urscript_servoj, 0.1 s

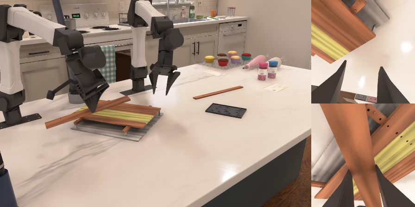R joints 33 12 99 57 67 -44, 327 -81 848, -5 43 -90, -98 16 13, 34. L joints 13 8 101 48 74 -9, 404 178 868, 31 -36 -88, 46 87 -19, 47. Camera 1176 -420 1209, -75 55 -37, 60 80 -3
servoj([0.5778, 0.2054, 1.7307, 0.9973, 1.1720, -0.7635]) # right
rq_move(138) # right
servoj([0.2301, 0.1356, 1.7608, 0.8355, 1.2916, -0.1530]) # left
rq_move(94) # left

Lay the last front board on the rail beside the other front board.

servoj([0.5735, 0.2482, 1.6855, 0.9796, 1.2414, -0.5398]) # right
rq_move(150) # right
servoj([0.1083, 0.2030, 1.6955, 0.8760, 1.3310, -0.0661]) # left
